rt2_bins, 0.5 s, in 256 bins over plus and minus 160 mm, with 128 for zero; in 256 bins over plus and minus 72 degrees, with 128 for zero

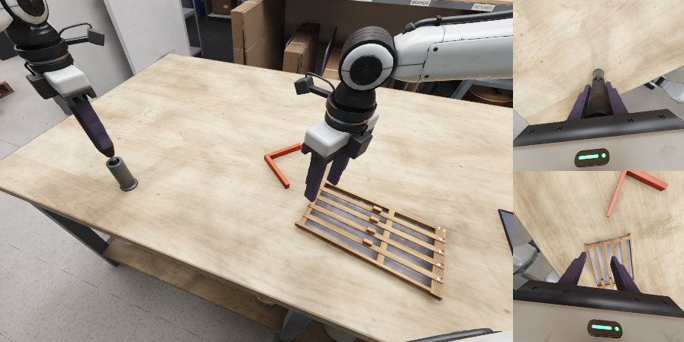R 419 -198 128, 0 0 -100, 47 -88 0, 60. L 607 274 168, 0 1 -100, -76 -65 0, 36. Base. Camera 148 -13 505, 66 -11 -74, -16 -99 0

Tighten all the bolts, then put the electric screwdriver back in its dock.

0 128 128 128 128 128 128 136 128 129 105 128 128 128 202 128 128 128
